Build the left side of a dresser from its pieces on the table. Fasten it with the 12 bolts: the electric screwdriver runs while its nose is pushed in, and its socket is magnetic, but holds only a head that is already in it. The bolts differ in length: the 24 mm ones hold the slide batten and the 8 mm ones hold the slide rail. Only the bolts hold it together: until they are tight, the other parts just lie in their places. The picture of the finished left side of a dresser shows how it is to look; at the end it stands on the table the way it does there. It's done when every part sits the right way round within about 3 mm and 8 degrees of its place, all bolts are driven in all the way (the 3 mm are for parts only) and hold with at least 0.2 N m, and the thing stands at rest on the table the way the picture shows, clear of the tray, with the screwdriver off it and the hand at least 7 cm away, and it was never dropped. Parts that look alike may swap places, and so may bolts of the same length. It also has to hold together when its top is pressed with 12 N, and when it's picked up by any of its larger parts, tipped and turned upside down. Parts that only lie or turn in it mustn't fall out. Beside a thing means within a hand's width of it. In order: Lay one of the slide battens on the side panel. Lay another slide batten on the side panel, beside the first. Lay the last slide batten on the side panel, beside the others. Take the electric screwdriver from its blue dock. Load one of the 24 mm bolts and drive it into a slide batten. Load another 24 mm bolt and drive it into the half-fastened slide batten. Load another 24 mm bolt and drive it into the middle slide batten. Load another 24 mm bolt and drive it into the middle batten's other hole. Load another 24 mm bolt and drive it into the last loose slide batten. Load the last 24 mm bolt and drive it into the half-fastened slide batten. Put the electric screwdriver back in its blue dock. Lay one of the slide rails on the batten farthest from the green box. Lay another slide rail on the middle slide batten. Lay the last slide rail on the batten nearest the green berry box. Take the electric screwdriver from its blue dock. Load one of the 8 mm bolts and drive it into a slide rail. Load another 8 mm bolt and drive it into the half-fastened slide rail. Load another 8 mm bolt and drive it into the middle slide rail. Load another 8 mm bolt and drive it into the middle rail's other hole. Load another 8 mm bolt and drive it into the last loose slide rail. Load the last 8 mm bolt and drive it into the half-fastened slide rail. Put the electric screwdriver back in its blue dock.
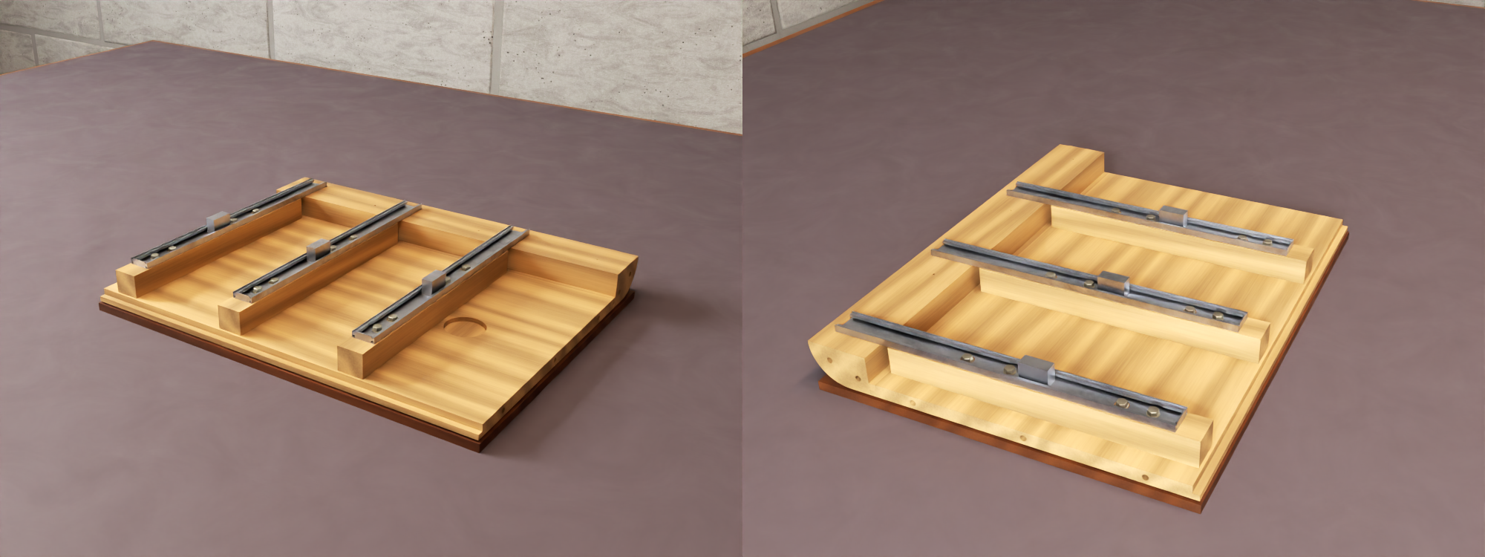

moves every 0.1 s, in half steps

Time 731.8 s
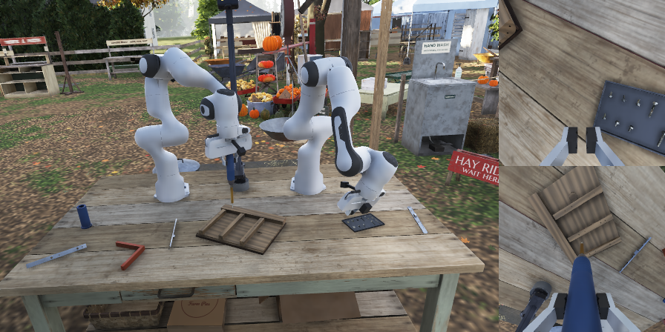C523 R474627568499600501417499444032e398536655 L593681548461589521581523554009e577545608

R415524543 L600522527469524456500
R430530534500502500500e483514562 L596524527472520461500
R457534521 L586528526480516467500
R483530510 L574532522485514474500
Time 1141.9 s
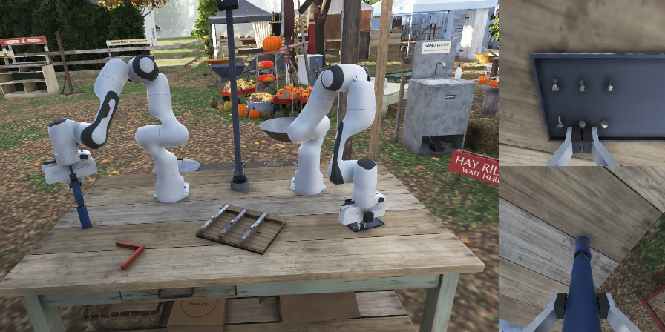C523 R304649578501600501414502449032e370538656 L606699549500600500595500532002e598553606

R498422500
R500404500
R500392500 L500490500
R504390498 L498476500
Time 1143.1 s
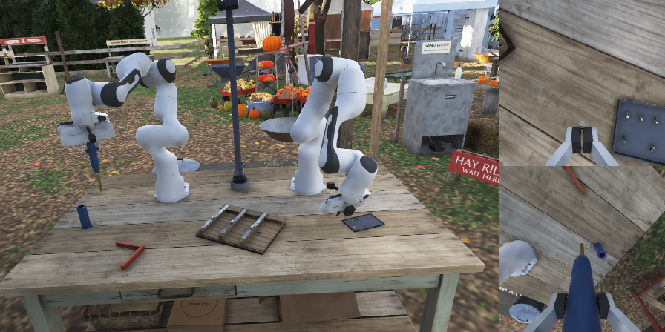C523 R335609575500600501417501444032e381547686 L578683552469588537587511547002e593548612

R608498488500494498500 L400474511552486534500
R608498488500494498500e492514521 L400474511555488532500e542552448
R610498488500492498500 L398474511555490530500
R610500488500492498500 L398474511555490530500
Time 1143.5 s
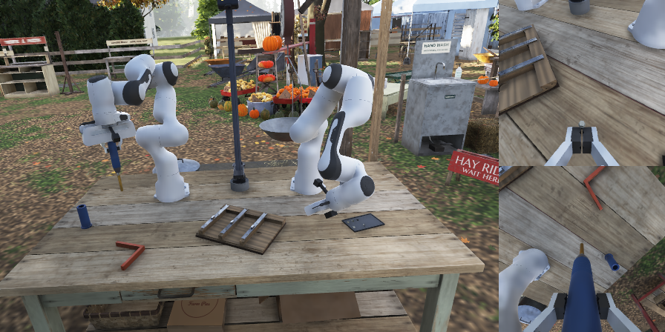C523 R355609573501600501419501442032e380550691 L559678554450564559581510558002e600557601

R610500488500492500500 L398474509551492528500
R610500488500492498500 L398474511545494525500
R610500486500492498500 L406478510538496520500e511554457
R610500486498492498500 L419482507530498516500
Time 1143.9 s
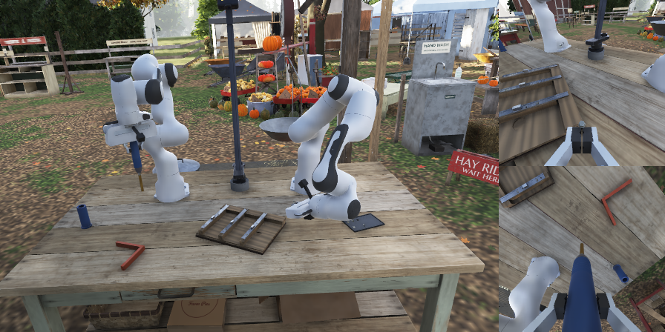C523 R378610571500600501422501437032e378550690 L538672556438531572577503564002e603569591

R610500488498492498500 L439486505519498508500
R608500490500492498500 L457490505
R610500488500492498500 L480496500502498502500
R610498486500492498500
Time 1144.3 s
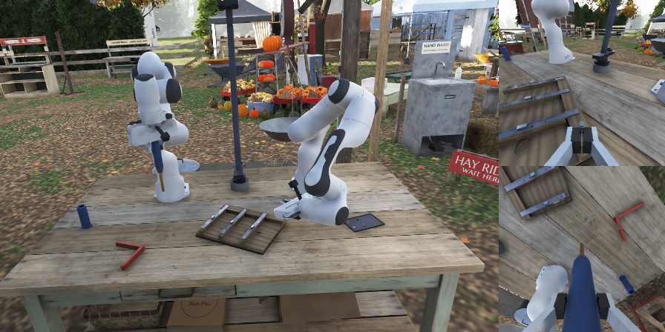C523 R401610568500600501426501433032e377547685 L526670557436519575576500565002e602572588

R610498488500492500500
R610498488498492498500
R612500491498492498500
R610500490500492498500
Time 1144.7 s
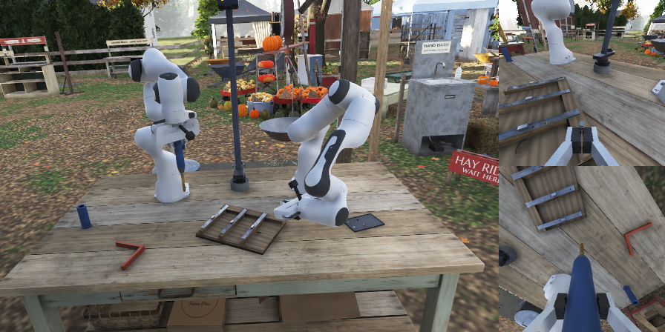C523 R427610566500600500430501429032e379542675 L526670557436518574576500565002e602572588

R610500490500492498500
R610500490500492498500
R610498488500494498500
R608500488500494500500
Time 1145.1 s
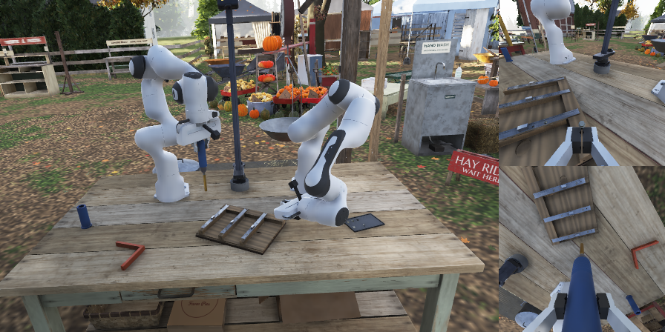C523 R450610564500600501433501425032e384537663 L526670557436518574576500565002e602572588

R608500486500492500500
R612500487498492498500
R612500489498494498500
R610500488500494498500
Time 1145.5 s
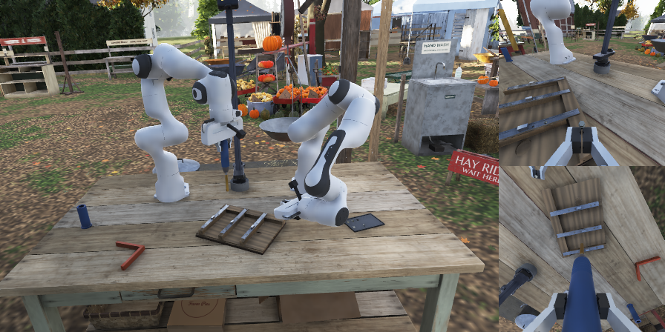C523 R473610561500600500437500422032e393535649 L526670557436518574576500565002e602572588

R608502488500494498500
R608502488500494498500
R610500490500494498500
R610500490500494498500
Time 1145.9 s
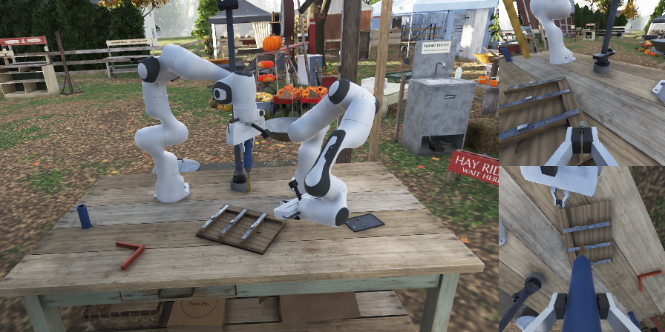C523 R492610559500600501440501420032e403537633 L526670557436518574576500565002e602572588

R610502490
R608506490498496498500
R600510489498496498500
R585516492500496498500
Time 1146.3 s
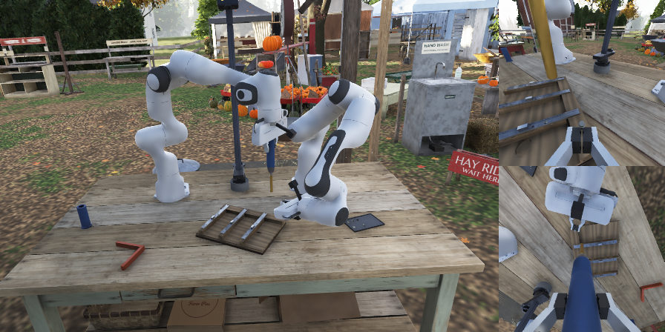C523 R518611557500600501443501418032e415544618 L526670557436518574576500565002e602572588

R557522494
R530526497
R512516499
R502506500 L500500500
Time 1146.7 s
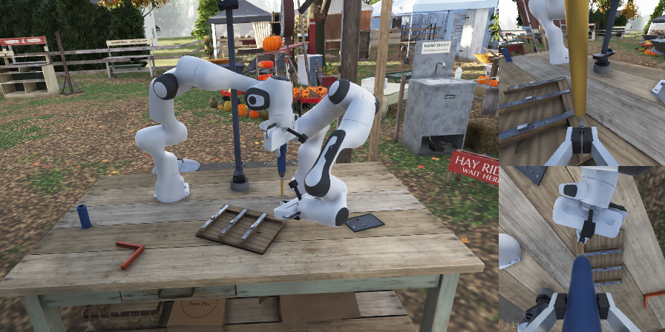C523 R526616556501600501443501418032e420549612 L526670557436518574576500565002e602572588

R500498500
hold
hold
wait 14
R500504500
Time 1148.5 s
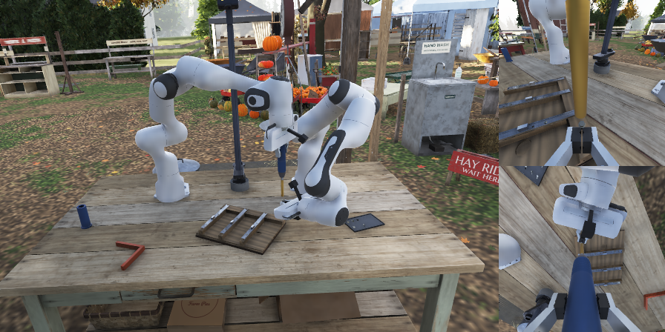C523 R526616556501600501443501418032e420549613 L526670557436518574576500565002e602572588

R500512502
R500516502
R500512502
R500506500
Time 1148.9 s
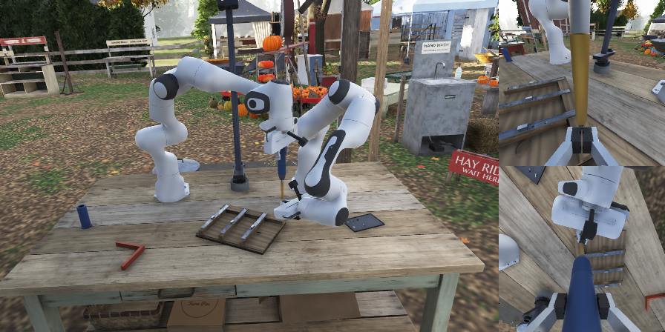C523 R526619557501600501443501418032e420549612 L526670557436518574576500565002e602572588

R500504500
hold
R500502500
hold
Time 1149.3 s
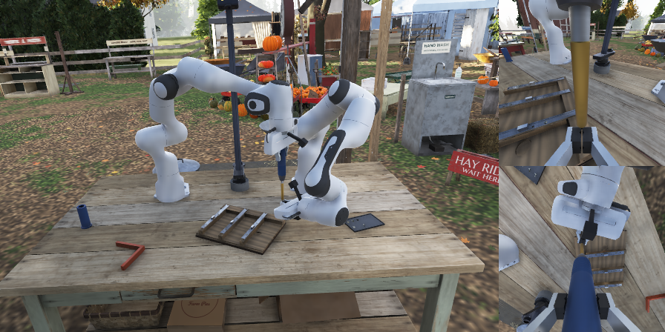C523 R526620557501600501443501418032e420549612 L526670557436518574576500565002e602572588

R500500500
R500500500
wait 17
R502502500
R502504500
R502504498
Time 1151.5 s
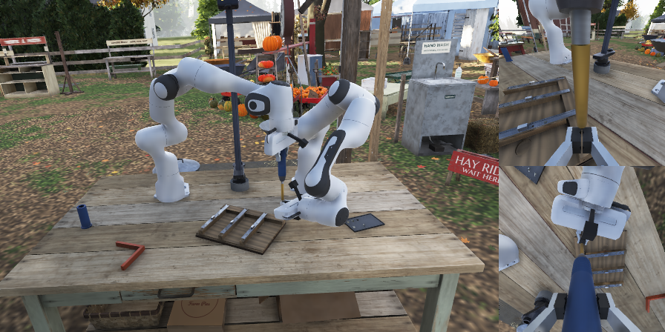C523 R526620557501600501443501418032e421550612 L526670557436518574576500565002e602572588

hold
hold
R500502502
R498502502
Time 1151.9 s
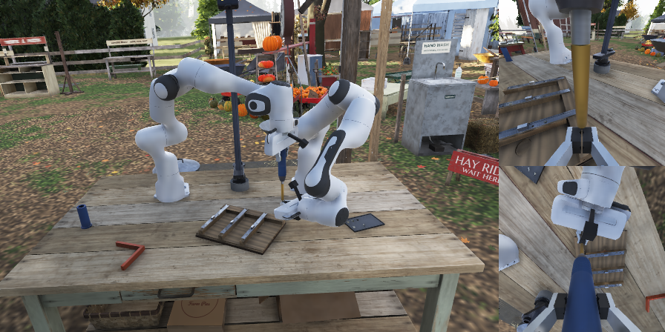C523 R526621557501600501443501418032e421550612 L526670557436519574576500565002e602572588

R498502502
hold
R500504500
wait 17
R500504500
R500506500
R500508500
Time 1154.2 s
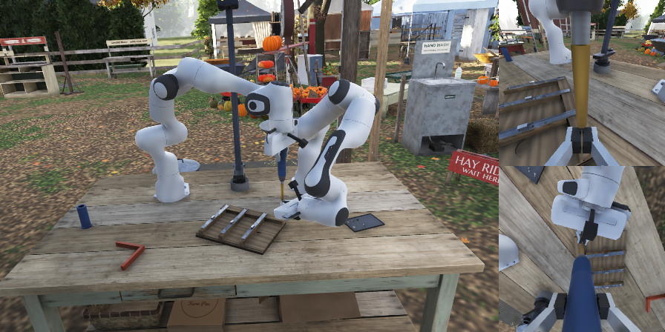C523 R526621557501600501443501418032e421549612 L526670557436519574576500565002e602572588

R500510500
R500510500
R500510500
hold
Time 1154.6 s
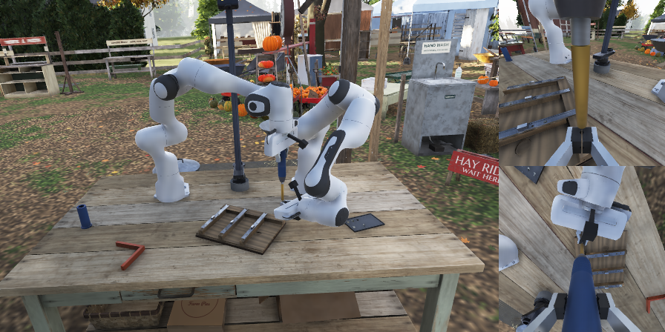C523 R526621557501600501444502417032e421550612 L526670557436519575576500565002e602572587

R500510500
hold
hold
R500502500
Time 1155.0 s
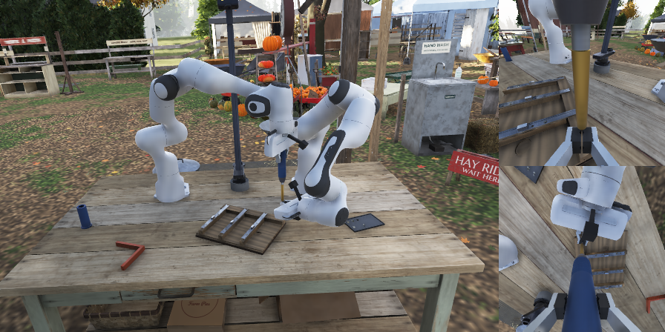C523 R526622557501600501444501417032e421550612 L526670557436519574576500565002e602572587

R500496500
R500496500
hold
L500498500
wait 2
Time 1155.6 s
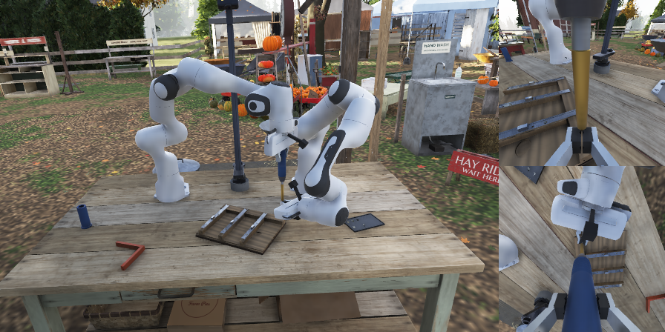C523 R526621557501600501443501418032e421550612 L526670557436518574576500565002e602572588

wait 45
R500500500 L500498500500500500515
L500500500500500500512
hold
hold
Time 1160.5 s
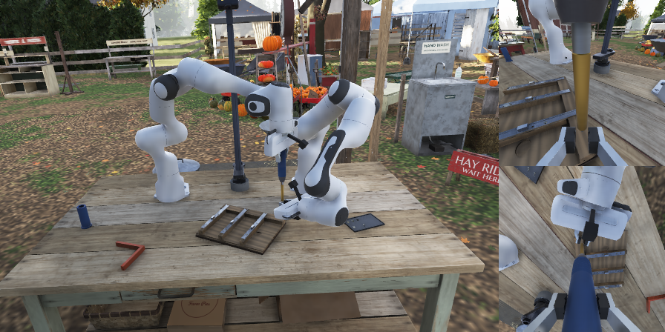C523 R526622557501600501443501418032e421550612 L526670557436518575576500565014e602572588

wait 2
L500500500
hold
R500496500
R500494500 L507498493
R500492500 L518494480
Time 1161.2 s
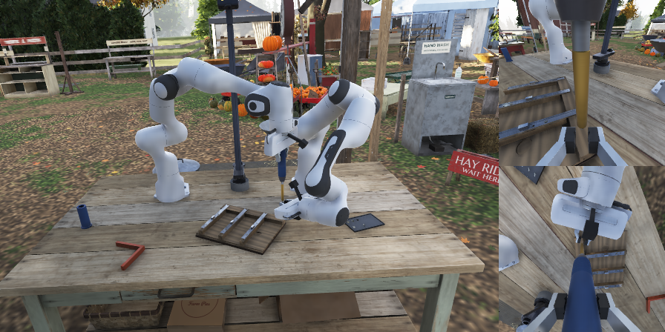C523 R526621557501600501443501418032e421549612 L527669556436519574576500565014e602572588

R493492507 L540496468494500497500
R480492516 L562500467487502492496
R457496523 L584508471475502487500e509474527
R431502524 L597516483466504484500
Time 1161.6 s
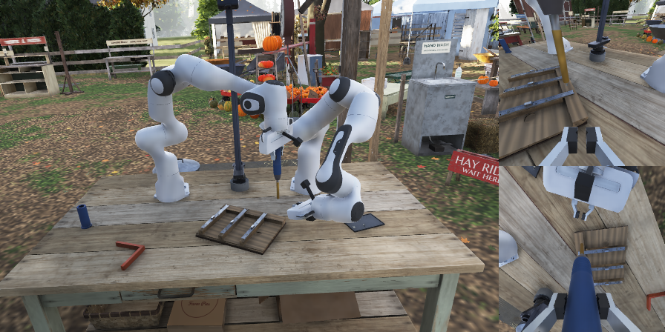C523 R519620560501600501444501417032e417546616 L541670550438532572576504564009e603570590

R411510524 L604522492458504479500
R403514519 L603524500452508476500
R401516517500500502500 L602524502449510472500
R400516515 L600524503447510470500
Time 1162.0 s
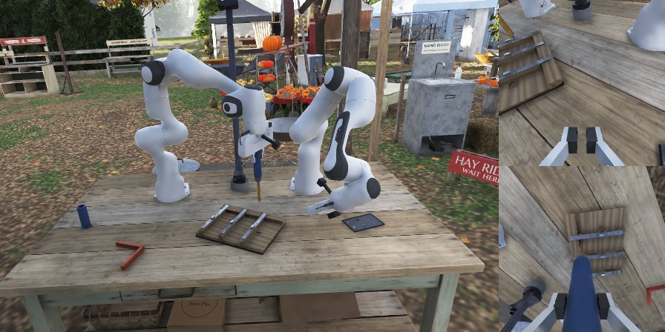C523 R499624564502600501444501417032e406539629 L563675549450565558581511557009e601558601

R401516517 L598524503445512468500e465442562
R401518517 L600526503445514468500
R399518517500502504500 L600526501448516466500
R400516515 L602524502450514464500
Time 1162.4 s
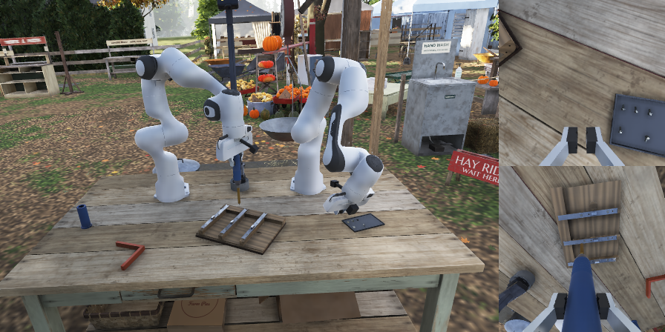C523 R480628567501600500443501418032e397536644 L582680550470589535588512546009e594547613

R402518515 L602524504453514467500
R403520517 L604524504457514467500
R414526516500500502500 L596528503465512472500
R428532512 L582534503472510477500
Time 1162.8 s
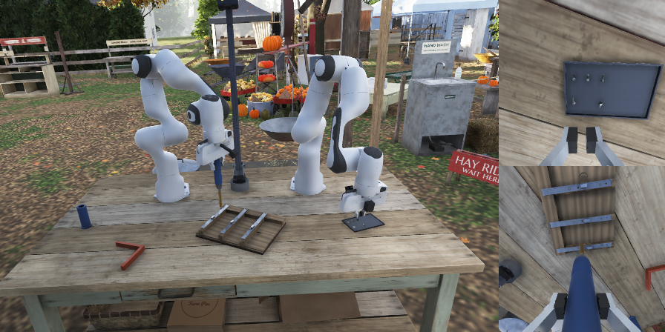C523 R458634571501600500443500418032e389536656 L606686550495600506594503533009e593545617

R453534507 L554538504482506484500
R479532504 L526536503489502491500
R496522502 L506526501
hold
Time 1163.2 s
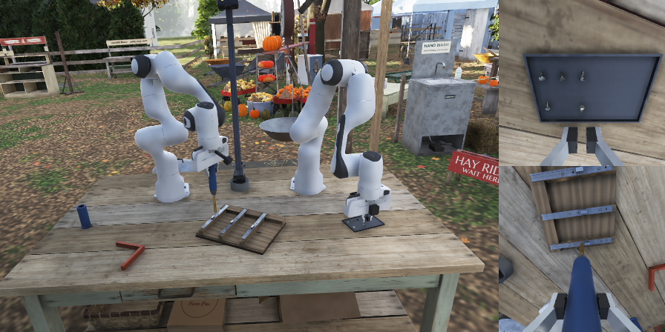C523 R454640572500600500443500418032e388536657 L612693551500600500595500532009e598549613

hold
R500498500
hold
L500500500
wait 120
R498500500 L500506500
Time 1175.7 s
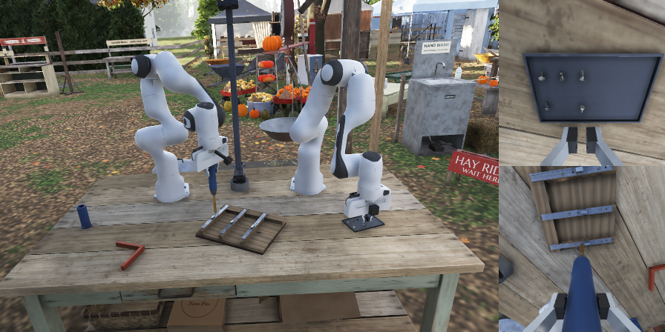C523 R454640572500600500443500418032e388536657 L612693551501600500595499532009e598549613

R494504501 L500516500
R494508501 L500522500
R498508502 L500522502
R500508500 L500518502
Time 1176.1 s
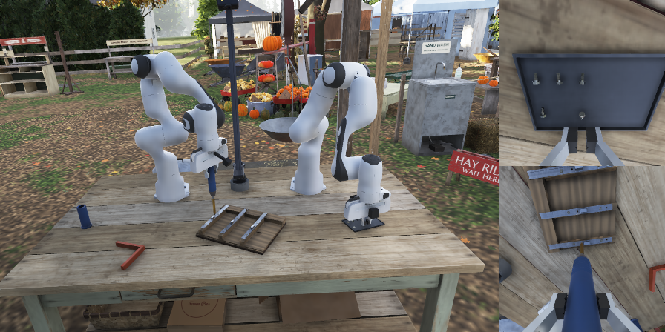C523 R453641572500600500443500418032e389536657 L612696551501600500595499531009e599551610

R500508500 L500514502
R500508500 L498508500
R500506500 L500506500
R500504500
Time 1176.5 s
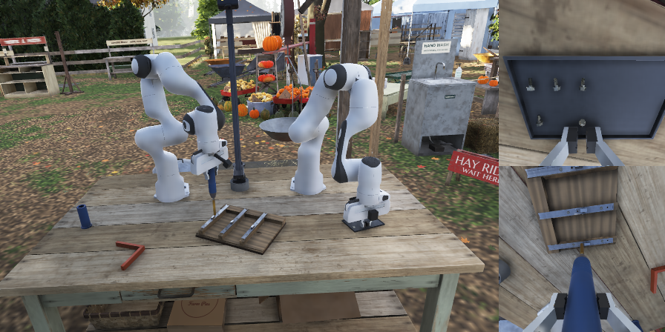C523 R453643572500600500443500418032e389536655 L612698551501600500595499532009e600553608

R500502500 L500504500
R500502500
R500502500
R500502500 L500500498
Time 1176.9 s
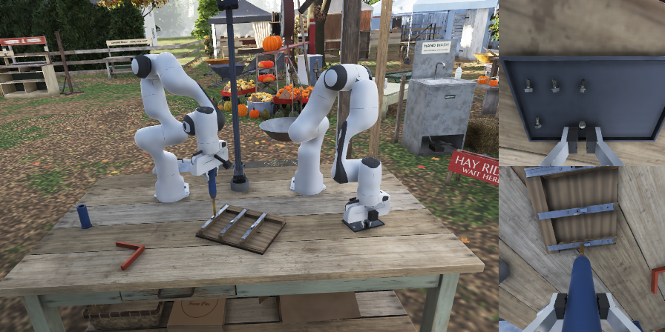C523 R453644572500600500443500418032e389536655 L612699551501600500595499532009e600553608

R500502500
R500504500
hold
R500500500
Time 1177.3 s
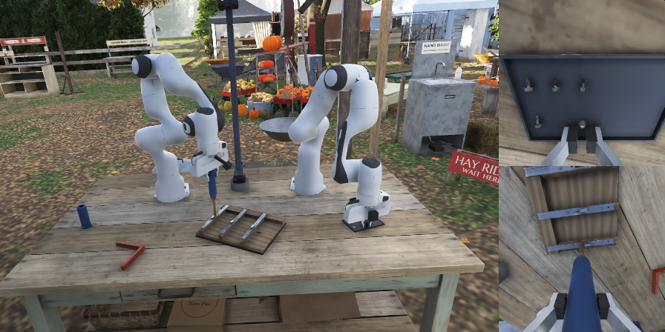C523 R453645572500600500443500418032e390536654 L612699551501600500595499532009e600553608

R500500502
hold
hold
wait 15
L500502500
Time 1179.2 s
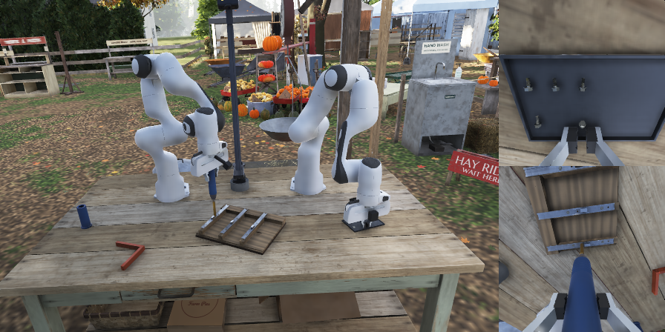C523 R453645572500600500443500418032e390536655 L612699551501600500595499532009e600553608

hold
hold
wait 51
L500500500500502500491
R500504500
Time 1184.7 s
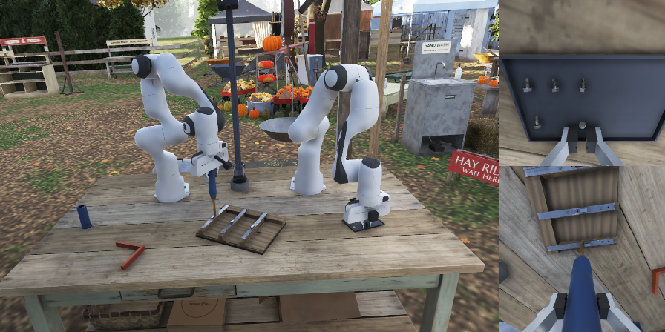C523 R453645572500600500443500418032e390536655 L612699551501600500595499531009e601553607

R500506500 L500500500500500500500
R500508500
R500506502
R498506502
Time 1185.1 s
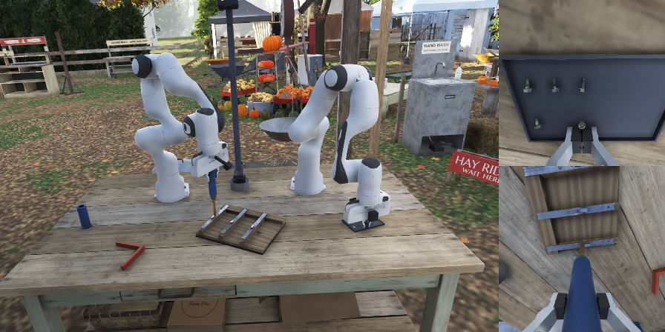C523 R453646572500600500443499418032e390536654 L612699551501600500595499531002e601553607

R498506500
L500490500
L498476500
R500506502 L482458500506498505500
